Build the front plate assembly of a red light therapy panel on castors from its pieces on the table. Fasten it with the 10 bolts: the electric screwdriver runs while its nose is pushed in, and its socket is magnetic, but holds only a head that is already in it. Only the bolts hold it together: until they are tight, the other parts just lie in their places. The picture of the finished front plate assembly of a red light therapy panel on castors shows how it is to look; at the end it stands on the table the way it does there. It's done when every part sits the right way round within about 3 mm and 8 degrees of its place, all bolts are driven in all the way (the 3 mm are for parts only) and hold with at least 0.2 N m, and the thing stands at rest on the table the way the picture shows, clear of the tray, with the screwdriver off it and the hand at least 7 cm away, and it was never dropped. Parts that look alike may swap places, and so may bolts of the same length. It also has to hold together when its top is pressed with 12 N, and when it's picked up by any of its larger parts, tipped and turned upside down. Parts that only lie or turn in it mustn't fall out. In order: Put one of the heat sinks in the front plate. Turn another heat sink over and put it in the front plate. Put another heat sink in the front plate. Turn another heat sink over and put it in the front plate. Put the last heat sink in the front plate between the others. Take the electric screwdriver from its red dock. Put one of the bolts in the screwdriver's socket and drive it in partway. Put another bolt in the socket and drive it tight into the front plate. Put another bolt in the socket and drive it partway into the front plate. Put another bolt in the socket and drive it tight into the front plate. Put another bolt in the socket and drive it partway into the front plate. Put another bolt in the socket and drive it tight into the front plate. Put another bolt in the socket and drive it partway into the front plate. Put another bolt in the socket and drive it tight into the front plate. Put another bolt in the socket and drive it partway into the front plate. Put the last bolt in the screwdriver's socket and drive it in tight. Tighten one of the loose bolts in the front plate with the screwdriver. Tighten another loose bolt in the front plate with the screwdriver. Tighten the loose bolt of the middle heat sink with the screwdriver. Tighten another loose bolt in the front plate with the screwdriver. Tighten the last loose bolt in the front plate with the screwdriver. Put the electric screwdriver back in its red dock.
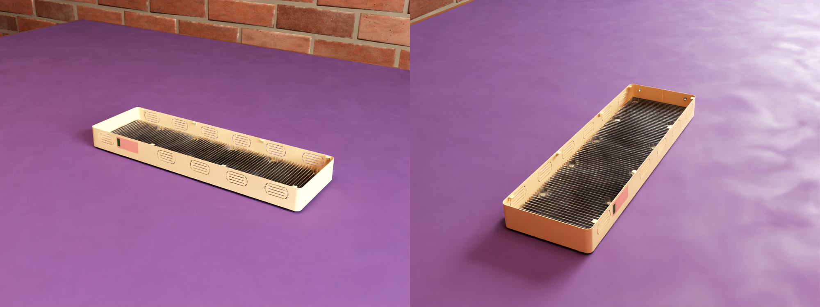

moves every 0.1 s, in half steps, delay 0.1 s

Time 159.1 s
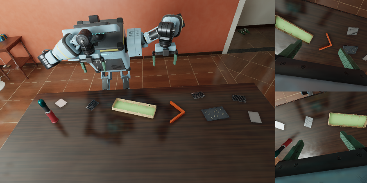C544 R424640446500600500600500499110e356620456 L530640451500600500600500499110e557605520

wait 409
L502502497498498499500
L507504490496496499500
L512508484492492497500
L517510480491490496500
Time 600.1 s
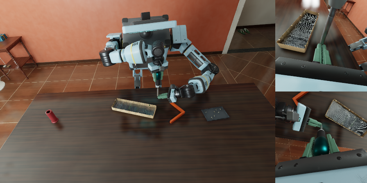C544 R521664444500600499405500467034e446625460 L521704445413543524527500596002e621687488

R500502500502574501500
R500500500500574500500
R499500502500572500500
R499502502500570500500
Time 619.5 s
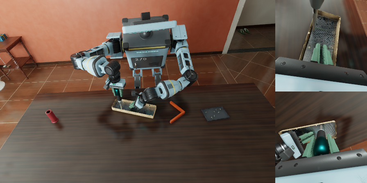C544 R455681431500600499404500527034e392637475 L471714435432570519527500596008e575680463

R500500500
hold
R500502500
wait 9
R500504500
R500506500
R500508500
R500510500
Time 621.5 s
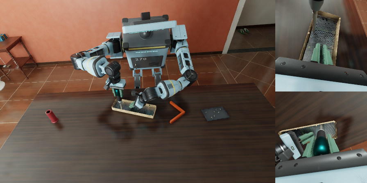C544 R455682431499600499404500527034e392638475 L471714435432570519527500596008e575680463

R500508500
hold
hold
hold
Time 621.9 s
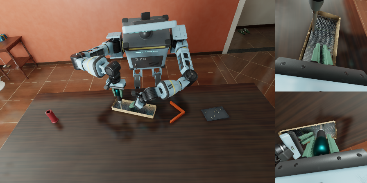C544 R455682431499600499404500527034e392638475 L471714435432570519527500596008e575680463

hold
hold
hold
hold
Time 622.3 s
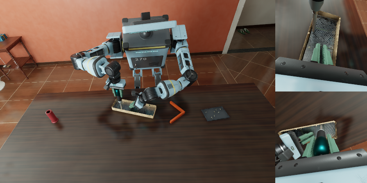C544 R455682431499600499404500526034e392638475 L471714435432570519527500596008e575680463

hold
hold
R500504500
R500498500
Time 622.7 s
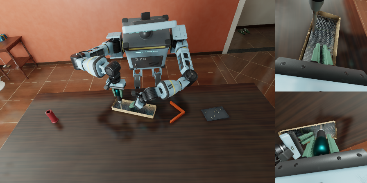C544 R455682431499600499404500526034e392638475 L471714435432570519527500596008e575680463

R500496500
Re499494502
hold
hold
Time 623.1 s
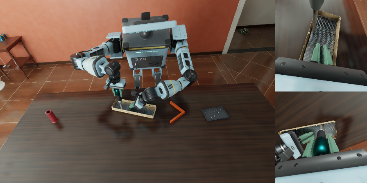C544 R455682431499600499404500527034e392637475 L471714435432570519527500596008e575679463

hold
hold
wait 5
L500502500
L501506498
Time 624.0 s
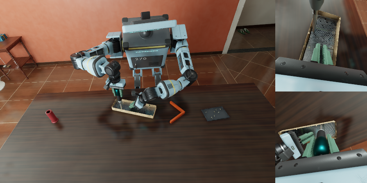C544 R455682431499600499404500527034e392637475 L471714435432570519527500596008e575679463

L501510498
L500512500
L499508502
hold
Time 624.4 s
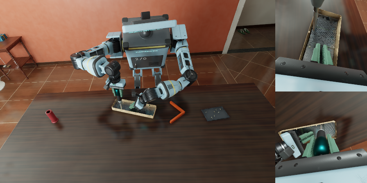C544 R455682431499600499404500527034e392637475 L471716435431570519526500596008e575680464

hold
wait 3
R500498500
R500496500
R500492500
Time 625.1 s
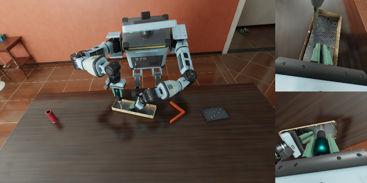C544 R455682431499600499404500527034e392637475 L471716435431570519526500596008e575680464

R500490500
R500490500
hold
hold
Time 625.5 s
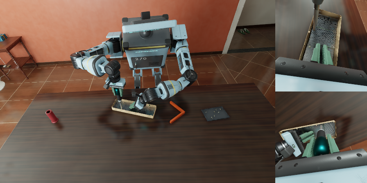C544 R455680431500600499404500527034e392636475 L471716435431570519526500596008e575680464

hold
hold
hold
hold
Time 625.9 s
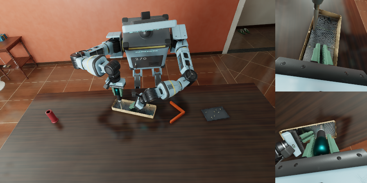C544 R455680431500600499404500527034e392636475 L471716435431570519526500596008e575680464

hold
hold
hold
hold
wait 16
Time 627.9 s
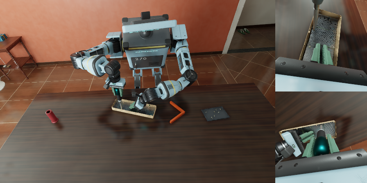C544 R455680431500600499404500527034e392636475 L471716435431570519526500596008e575680464

hold
hold
hold
hold
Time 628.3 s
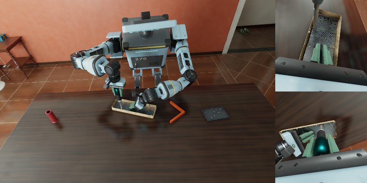C544 R455680431500600499404500527034e392636475 L471716435431570519526500596008e575680464

hold
hold
hold
hold
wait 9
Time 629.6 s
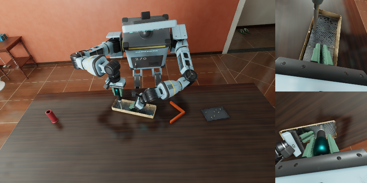C544 R455680431500600499404500527034e392636475 L471716435431570519526500596008e575680464

hold
hold
hold
hold
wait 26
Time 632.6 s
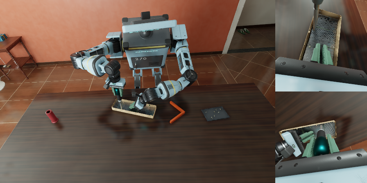C544 R455680431500600499404500527034e392636475 L471716435431570519526500596008e575680464

hold
hold
hold
hold
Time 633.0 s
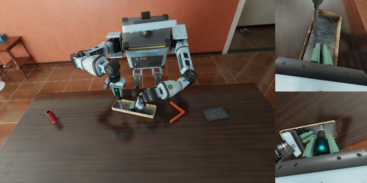C544 R455680431500600499404500527034e392636475 L471716435431570519526500596008e575680464

hold
R500496500 L499504502
R498494499 L499496502
R498488499 L504486501501500498500
R500482500 L513472499502496497500
R503476502 L532466496507492493500
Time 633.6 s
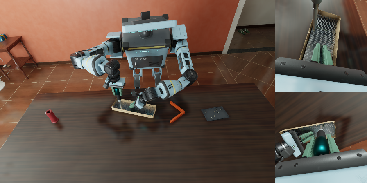C544 R455679431500600499404500527034e392636475 L471714435432571519526499597008e575679463

R505472503 L555466495514486490500
R510472503 L577472495520480485500
R519474501 L592478494524474480500
R529478504 L599482494527472480500
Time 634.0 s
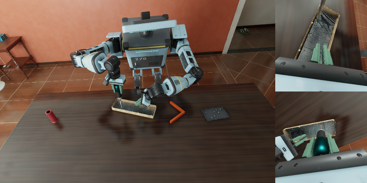C544 R457673431500600499404500527034e393634474 L485707434436575519513486598008e584674463

R540482506 L604484495527470480500e569468510
R545482510e530484485 L604484495525470478500
R546482511 L603484497525470478500
R545482512 L602484494523468477500
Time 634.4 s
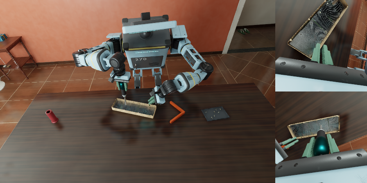C544 R465669433499600499404500527034e399631471 L508703433444581520486467593008e600668465

R545482512 L602484491522468476500
R546484511 L603484492521468478500
R546482511 L606484496521466478500
R546482511 L606488496521466478500e546468528
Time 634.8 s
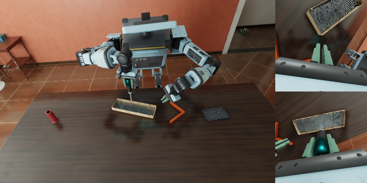C544 R476666435499600499404500527034e406628468 L531700431453586521457457580008e612662470

R547484509 L606492496521466478500
R547484509 L605498493519466477500
R546484511 L604510495516466477500
R548482512 L607512495515464476500
